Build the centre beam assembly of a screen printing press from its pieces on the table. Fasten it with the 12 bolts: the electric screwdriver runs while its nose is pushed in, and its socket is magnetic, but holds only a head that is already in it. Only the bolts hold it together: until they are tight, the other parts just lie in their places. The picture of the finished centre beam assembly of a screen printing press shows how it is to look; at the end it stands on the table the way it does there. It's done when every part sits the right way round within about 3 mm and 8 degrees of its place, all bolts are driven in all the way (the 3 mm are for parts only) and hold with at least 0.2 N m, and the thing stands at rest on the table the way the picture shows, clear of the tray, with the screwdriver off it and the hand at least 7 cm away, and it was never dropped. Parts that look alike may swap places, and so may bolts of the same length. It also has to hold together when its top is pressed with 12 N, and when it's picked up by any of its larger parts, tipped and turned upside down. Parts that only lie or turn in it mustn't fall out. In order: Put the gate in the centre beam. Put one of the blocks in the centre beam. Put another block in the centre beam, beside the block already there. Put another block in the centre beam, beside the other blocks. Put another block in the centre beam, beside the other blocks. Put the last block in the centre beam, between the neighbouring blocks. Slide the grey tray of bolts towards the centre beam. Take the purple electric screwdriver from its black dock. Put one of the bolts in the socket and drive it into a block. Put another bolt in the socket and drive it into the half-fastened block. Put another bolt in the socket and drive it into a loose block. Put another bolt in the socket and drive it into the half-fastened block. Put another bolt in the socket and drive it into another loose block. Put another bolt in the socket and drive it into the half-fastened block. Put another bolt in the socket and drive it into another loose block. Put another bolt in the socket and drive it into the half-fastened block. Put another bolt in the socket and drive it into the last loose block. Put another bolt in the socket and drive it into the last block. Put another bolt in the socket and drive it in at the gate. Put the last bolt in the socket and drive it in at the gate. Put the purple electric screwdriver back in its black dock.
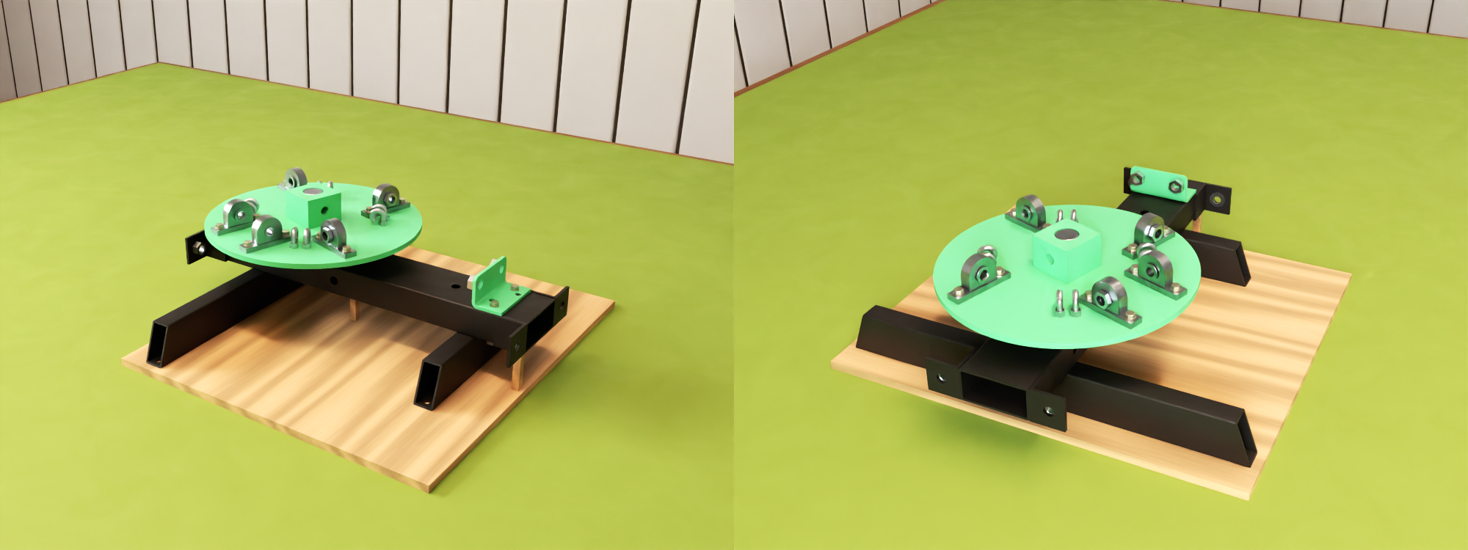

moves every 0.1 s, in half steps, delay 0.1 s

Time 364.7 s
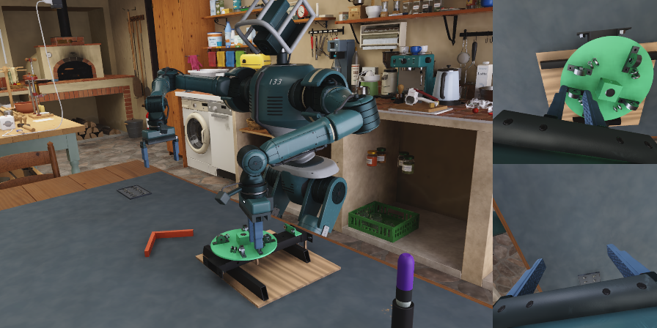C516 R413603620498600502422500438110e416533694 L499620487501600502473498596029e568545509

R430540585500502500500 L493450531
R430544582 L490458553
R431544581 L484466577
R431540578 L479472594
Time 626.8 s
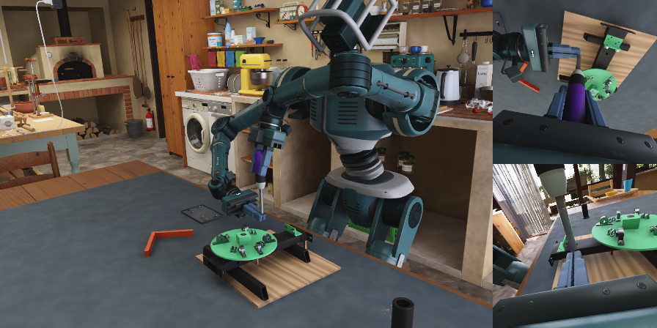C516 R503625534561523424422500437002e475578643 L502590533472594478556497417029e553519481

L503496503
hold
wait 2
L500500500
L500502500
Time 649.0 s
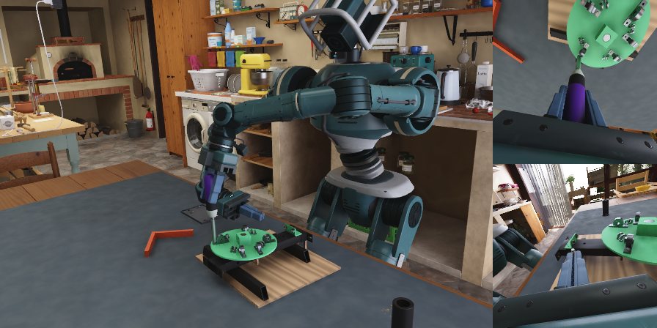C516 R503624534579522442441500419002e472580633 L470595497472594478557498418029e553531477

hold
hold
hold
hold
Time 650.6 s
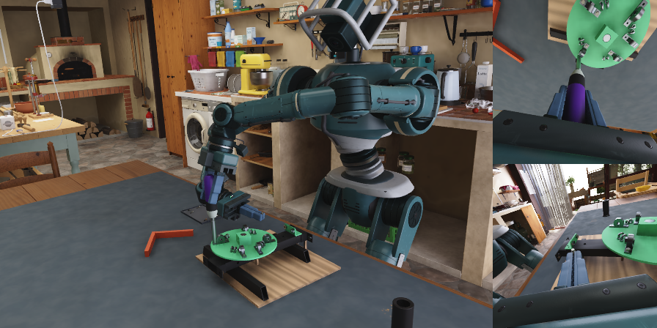C516 R503624534579522442441500419002e472580633 L470595497472594478557498418029e552531477

L500508500
L500502500
L497492500
L497484500
L499472499
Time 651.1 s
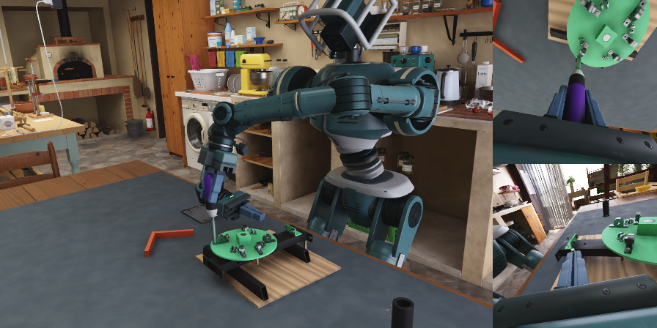C516 R503624534579522442441500419002e472580633 L470594497473594479557498418029e553530477

L500464500
R501500499 L503474500
L501490501
hold
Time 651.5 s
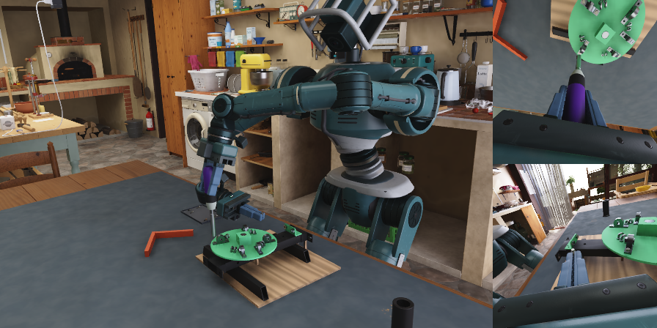C516 R503624534579522442441500419002e472580632 L470589497472594479557498418029e553528477

hold
hold
hold
hold
hold
hold
hold
L500498500
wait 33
L501494501
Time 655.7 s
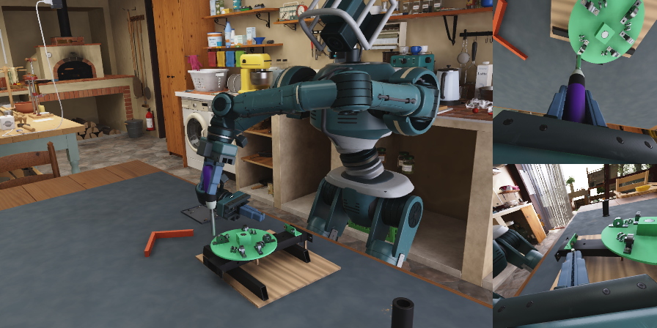C516 R503624533579522442441500419002e472580632 L470589497472594479557498418029e553528477

L503486503
L509478508
L518474519500502500500
L533474535500504500500
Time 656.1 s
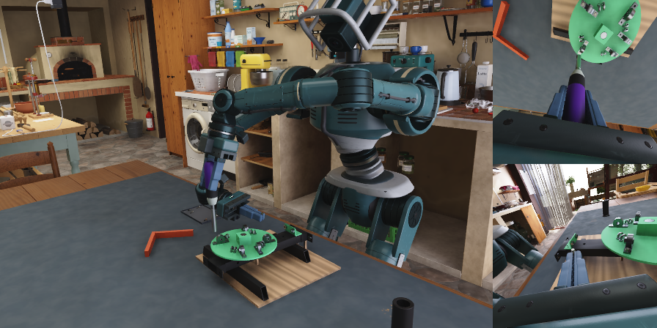C516 R503624533579522442441500419002e472580632 L471586498472594479557498418029e554526477

L548476552500504500500
L558480564500506500500
L563488571501506499500
L564492575501506499500
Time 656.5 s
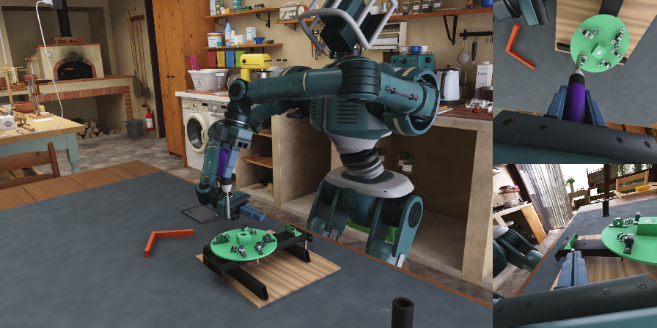C516 R503624533579522442441500419002e472580632 L481581509471593480553498415029e557522476

L566494576501506499500e503474508
L564500572500506500500
L561508564500506500500
L550514552500506500500
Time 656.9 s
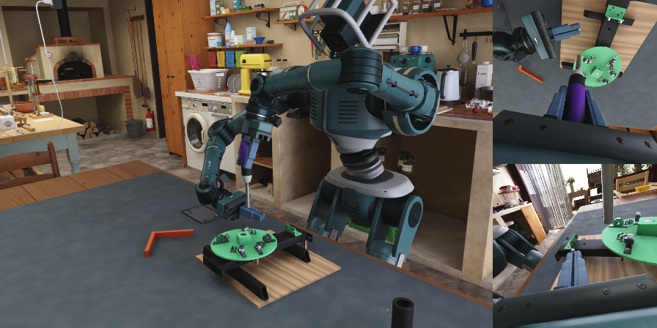C516 R503624533579522442441500419002e472580632 L494581524470593481550498413029e558517477

L539518541
L525518529500502497500
L513514515
L506506505
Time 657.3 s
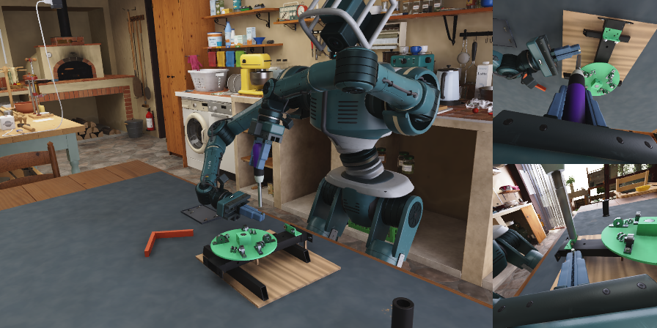C516 R503624533579522442441500419002e472580632 L502585532470594482548498412029e556517479

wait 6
L500500500
hold
hold
hold
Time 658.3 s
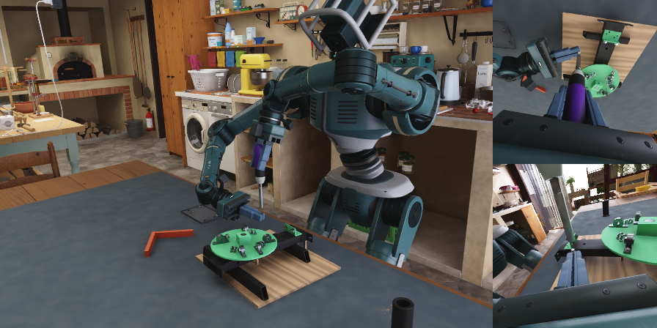C516 R503624533579522442441500419002e472580632 L502585532470594482548498412029e556517479

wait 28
L500500500
L500508503
L502514504
L504516504
L503514503
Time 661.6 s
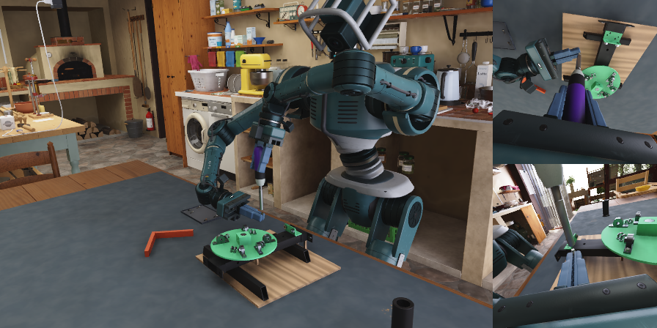C516 R503624533579522442441500419002e472580632 L502588533470594482548498412029e555518479

L501508501
L500504500
hold
L501502501
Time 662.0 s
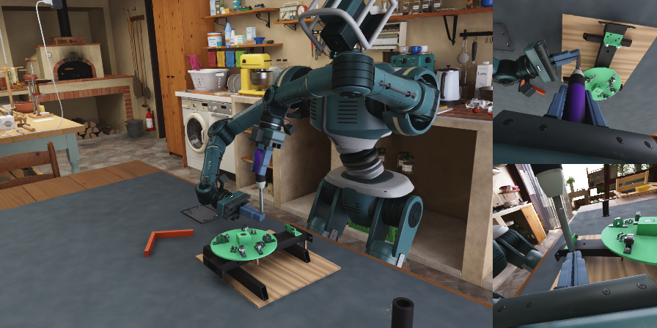C516 R503624533579522442441500419002e472580632 L502589533470594482548498412029e555519479

hold
L501502501
R500498500 L501502499
L501504499
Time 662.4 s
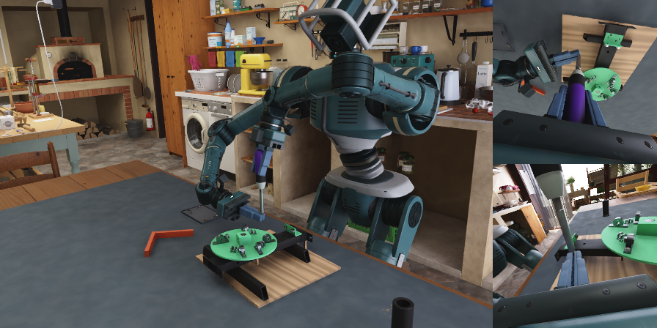C516 R503625533579522442441500419002e472580632 L502590533470594482548498412029e554519479

hold
hold
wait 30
L501500501
L501498501
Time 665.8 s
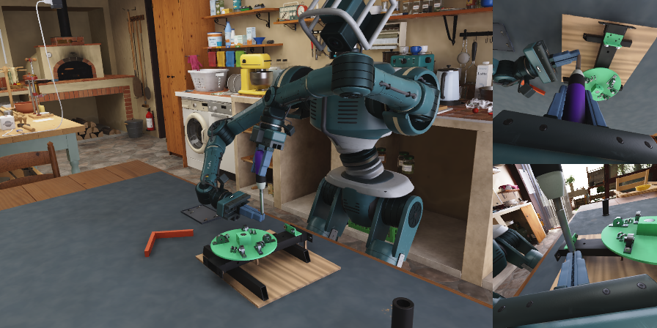C516 R503625533579522443441500419002e472580632 L503590533470594482548498412029e555519479

L500496500
hold
hold
hold
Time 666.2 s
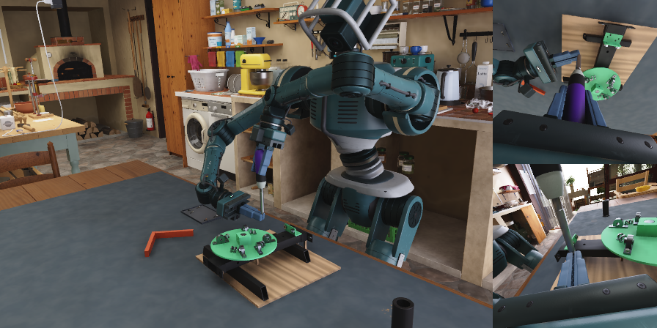C516 R503624533579522442441500419002e472580632 L503589533470594482548498412029e555519479

L500500500
hold
L500502500
L500504500
hold
L500504500
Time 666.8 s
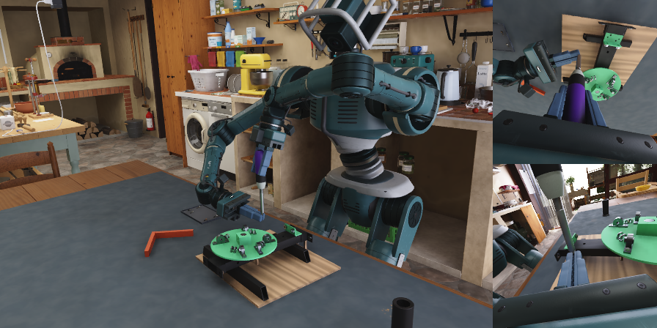C516 R503625533579522442441500419002e472580632 L503590533470594482548498412029e555519479

hold
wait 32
L500498500
L500494500
L500486500
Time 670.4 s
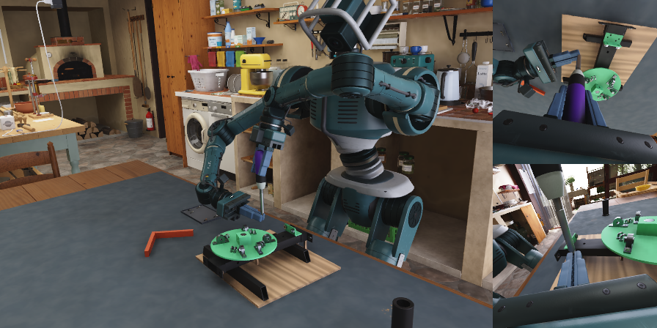C516 R503624533579522443441500419002e472580632 L503590533470594482548498412029e554519479

L500478500
L500478500
L500484503
L499490501
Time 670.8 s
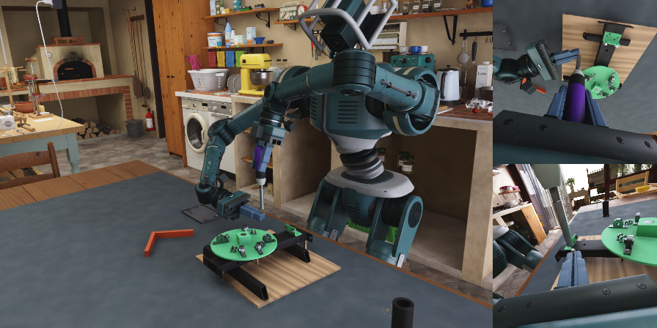C516 R503624533579522442441500419002e472580632 L503586533470594482548498412029e555518479

hold
L500498500
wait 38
L500502500
L500508497
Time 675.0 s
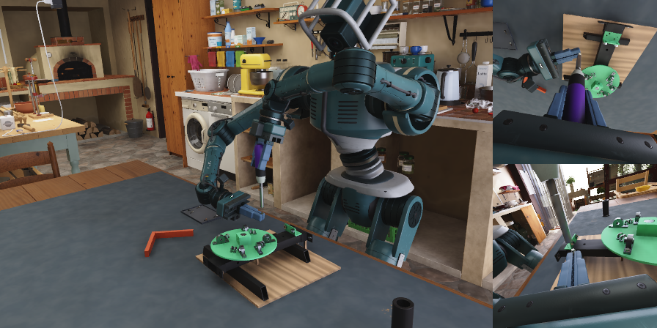C516 R503624533579522442441500419002e472580632 L502585533470594482548498412029e555517479

L500514497
L500516497
L501512499
L501508499
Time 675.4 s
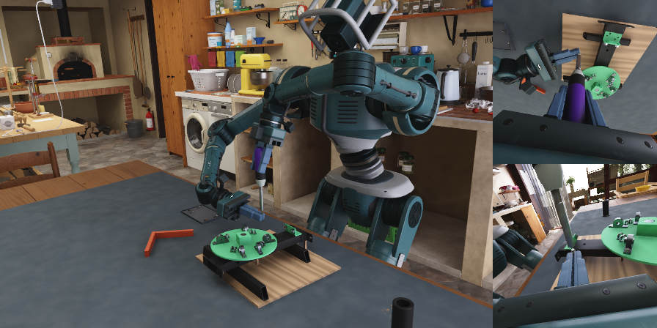C516 R503624533579522442441500419002e472580632 L502588533470594482548498412029e555519479

hold
L500502500
hold
L500502500
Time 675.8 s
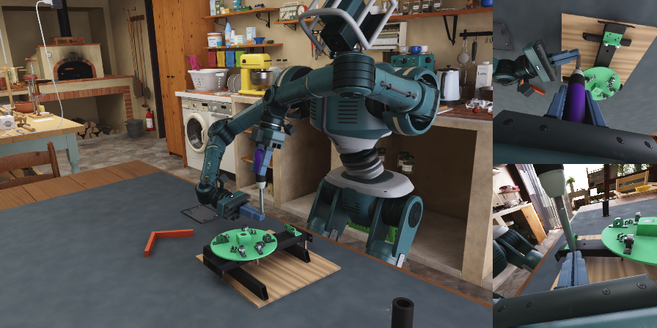C516 R503624533579522442441500419002e472580632 L502589533470594482548498412029e555519479

L500502500
hold
L500502500
hold
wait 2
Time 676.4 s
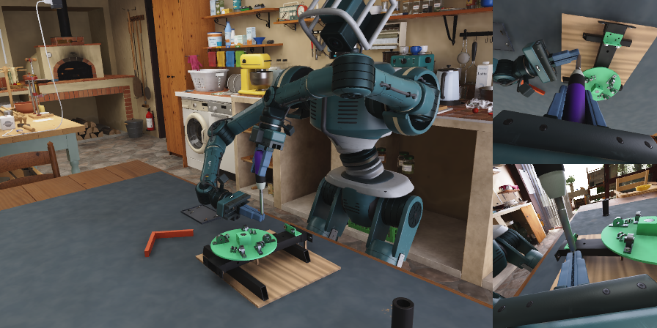C516 R503624533579522442441500419002e472580632 L502590533470594482548498412029e555520479

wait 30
L501500501
L501496501
L501494501
L500494500
hold
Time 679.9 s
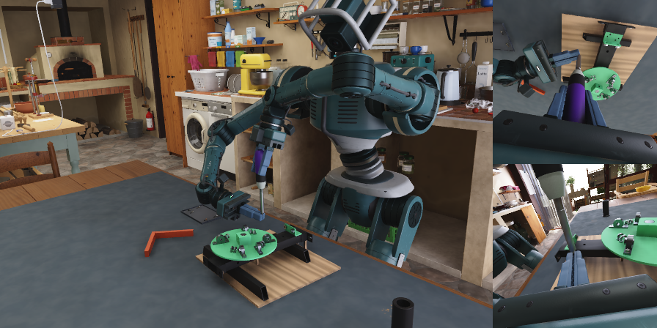C516 R503624533579522442441500419002e472580632 L503589533470594482548498412029e555519479

hold
L500500500
L500502500
L500504500
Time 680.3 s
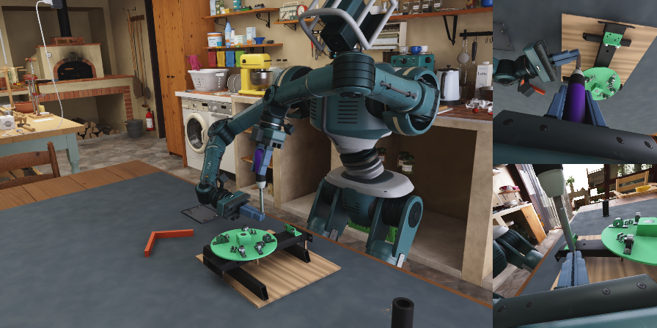C516 R503624533579522442441500419002e472580632 L502589533470594482548498412029e555519479

hold
L501502501
L501502501
hold
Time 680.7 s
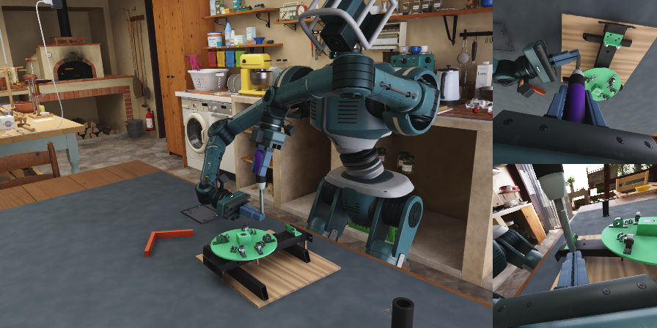C516 R503624533579522442441500419002e472580632 L502590533470594482548498412029e555520479

hold
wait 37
R500500500500500500515
hold
hold
